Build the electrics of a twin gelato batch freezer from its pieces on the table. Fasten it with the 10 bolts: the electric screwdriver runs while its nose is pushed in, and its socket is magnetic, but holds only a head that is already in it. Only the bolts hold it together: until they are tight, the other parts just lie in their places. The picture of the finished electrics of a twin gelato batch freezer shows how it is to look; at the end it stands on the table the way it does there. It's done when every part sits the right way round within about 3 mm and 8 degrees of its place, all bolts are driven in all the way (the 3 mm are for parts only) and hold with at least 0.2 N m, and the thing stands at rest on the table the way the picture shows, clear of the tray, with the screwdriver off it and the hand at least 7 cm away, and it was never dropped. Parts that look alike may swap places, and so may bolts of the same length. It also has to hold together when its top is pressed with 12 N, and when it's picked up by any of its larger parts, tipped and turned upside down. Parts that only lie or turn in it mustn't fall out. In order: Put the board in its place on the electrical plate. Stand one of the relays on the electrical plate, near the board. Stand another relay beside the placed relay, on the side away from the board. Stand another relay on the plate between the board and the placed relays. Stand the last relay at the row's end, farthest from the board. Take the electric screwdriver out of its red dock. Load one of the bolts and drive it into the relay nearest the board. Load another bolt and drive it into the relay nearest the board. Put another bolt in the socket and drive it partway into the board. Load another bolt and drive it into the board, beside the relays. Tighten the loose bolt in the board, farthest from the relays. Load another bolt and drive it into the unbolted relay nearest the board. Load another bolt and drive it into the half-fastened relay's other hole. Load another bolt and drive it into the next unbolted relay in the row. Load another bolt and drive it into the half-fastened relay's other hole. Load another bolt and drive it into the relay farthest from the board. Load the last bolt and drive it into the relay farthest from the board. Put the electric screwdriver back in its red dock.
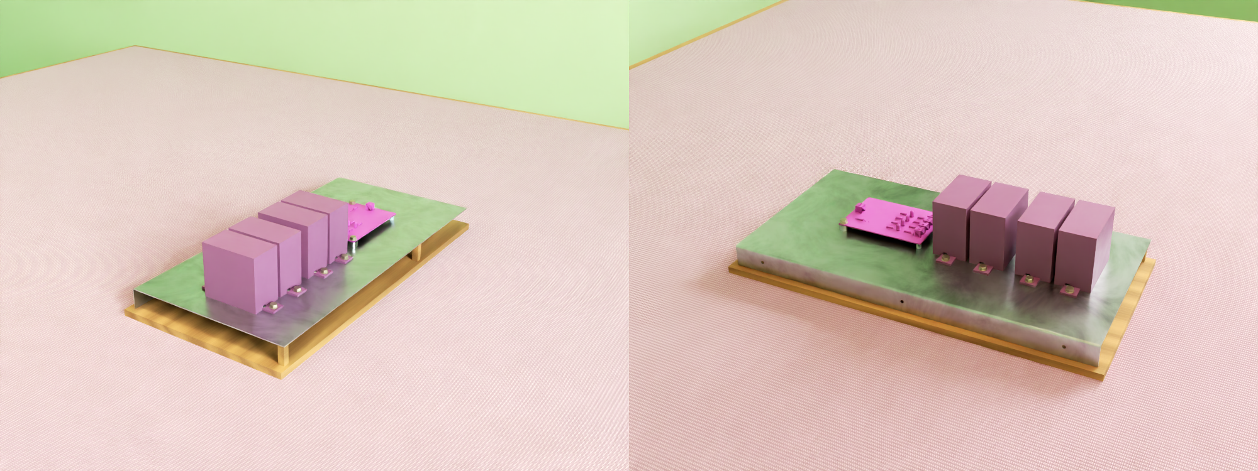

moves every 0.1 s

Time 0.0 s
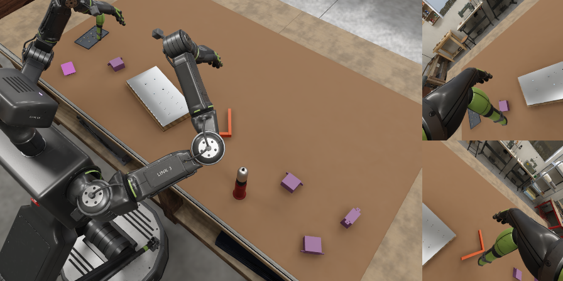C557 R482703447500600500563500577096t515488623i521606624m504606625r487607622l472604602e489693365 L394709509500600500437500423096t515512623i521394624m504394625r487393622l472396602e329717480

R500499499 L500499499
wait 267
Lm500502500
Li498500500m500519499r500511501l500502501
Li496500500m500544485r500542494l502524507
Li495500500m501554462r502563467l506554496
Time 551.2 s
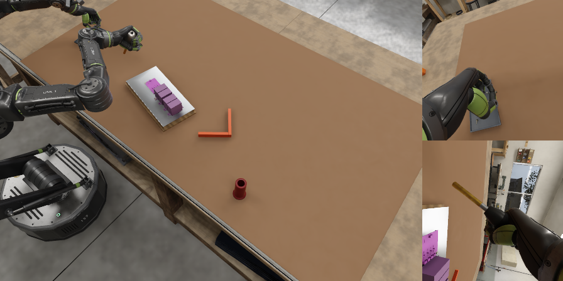C557 R422730508581557488524486596000t536565603i520536570m506535570r491531566l479529563e400698418 L354758570521593471456483412000t518460606i519447608m506455563r490457556l478458551e255718557

R481506522512500514500 L509475479490514495500
R479507523512500515500 L509476480491513495500
R477508524512499515500 L509480483491511495500
R476508526512499514500e498507516 L506486488493508496500
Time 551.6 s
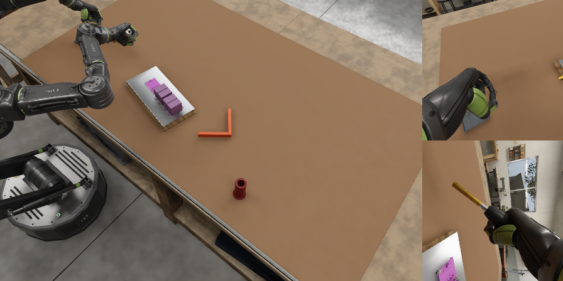C557 R413735518567574499528475593000t536565602i520536570m506535570r491531566l479529563e399702424 L358748561521586454438475425000t518460606i519447608m506455563r490457556l478458551e257717557

R476509526512500514500 L502491492496505497500
R476509526511500514500t497505497r498510487
R477511525510499513500
R477510523509499510500
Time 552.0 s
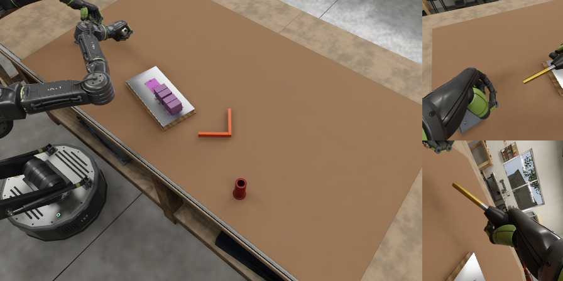C557 R402740530551585512534467588000t536565602i520536570m506535570r491531566l479529563e398706431 L359746559521584450434474429000t518460606i519447608m506455563r490457556l478458551e258717557

R478510519507500507500t498505497e495509517
R480509516505500505500
R483507512
R488504508501500501500
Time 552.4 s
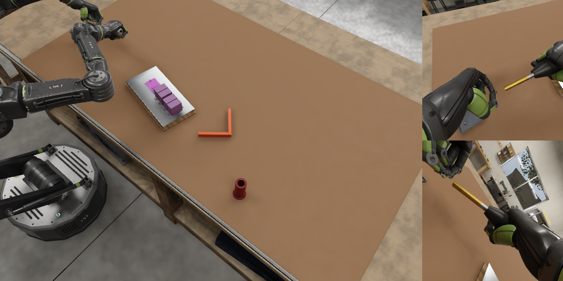C557 R394745538544588518536464586000t536565602i520536570m506535570r491530566l479529563e396710438 L359746559521584450434474429000t518460606i519447608m506455563r490457556l478458551e258717557

R492501504501500501500
R496500501
L499497499
L500498499
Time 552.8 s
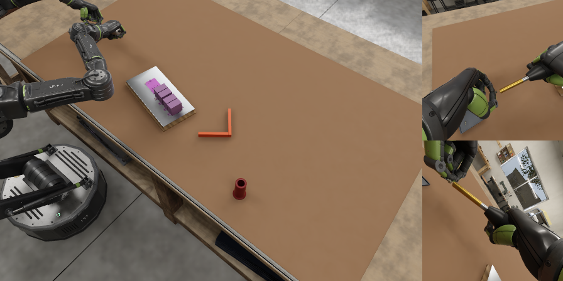C557 R392746539544588519537463585000t536565602i520536570m506535570r491530566l479529563e395711439 L359746559521584450434474429000t518460606i519447608m506455563r490457556l478458551e258717557

Rt497505496m499508488 L500498500
Rr499510487 L499500499
L499499499t501494497i501505497
Lt502490494i502509494m500500501r500500501l500501501
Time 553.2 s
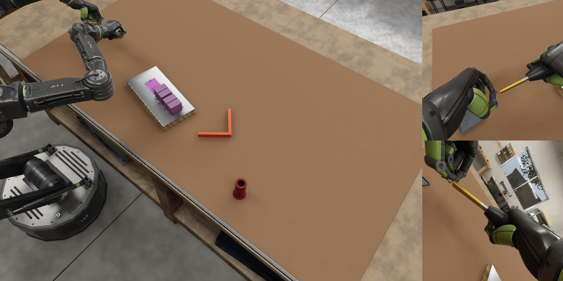C557 R392746539544588519537463586000t536566601i520536570m505535570r491531566l479529563e395711439 L359746559521584450434474429000t518460606i520447608m506455563r490457556l478458551e258717557

Rt498504498 Lt502486491i502513491
hold
Lt502485491r499500499
Rt498504498 Li503514491m500500499l501499499
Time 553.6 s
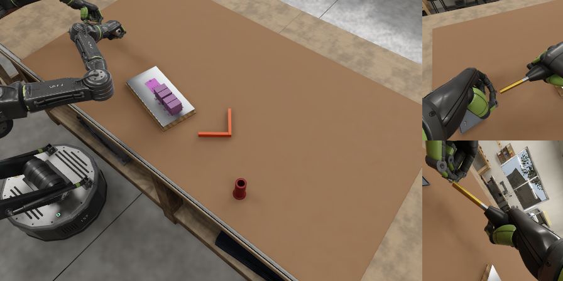C557 R392746539544588519537463586000t536566601i520536570m505535570r491531566l479529563e395711439 L359746559521584450434474429000t518460606i520447608m506455564r490457557l478459552e258717557

L499499499
hold
Rt498504498
Lt502485490
hold
Rt498504498
hold
hold
hold
Rt498504498
hold
Rr498510487
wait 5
Rm500509488
hold
R499498500r499510487
R499499501
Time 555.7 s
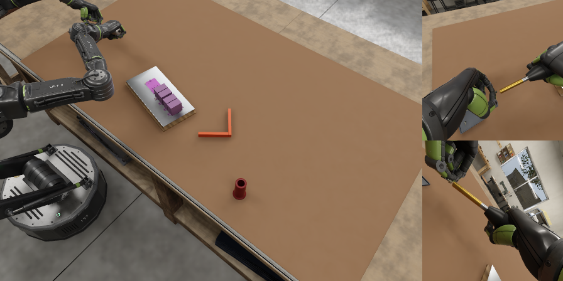C557 R392746539544588519537463585000t536565602i520536570m506535570r491530566l479529563e395711439 L359746559521584450434474429000t518460606i519448608m506455563r489457556l478458551e258717557

R499500502
R499500503 L499498499
R499500503
R498500502
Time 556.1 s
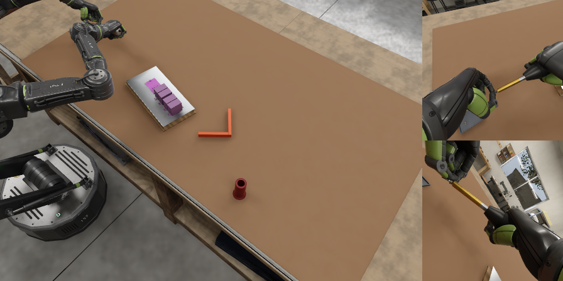C557 R392747541544588519537463586000t536565602i520536570m506535570r491531566l479529563e395711440 L359746559521584450434474429000t518460606i519448608m506455563r489457556l478458551e258717557

R498500501
R497499501
R497499501 Li503513491
R496500501t497504498
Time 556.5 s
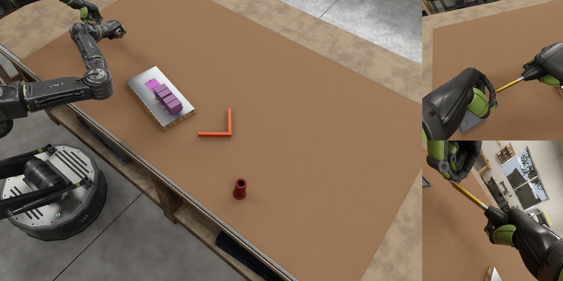C557 R391748542544588519537463585000t536565602i520536570m506535570r491531566l479529563e394712441 L359746559521584450434474429000t518460606i519448608m506455563r489457556l478458551e258717557

R496500502
R495500502l500511487
R495500502
R494501502
